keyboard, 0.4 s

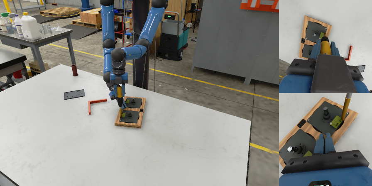R -100 750 966, 46 66 -59, -79 0 -62, 8. L -109 589 877, -1 99 -16, -100 -1 -2, 31. Base. Camera 791, 0 55 83, 100 -1 0

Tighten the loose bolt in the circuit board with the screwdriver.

L> x31
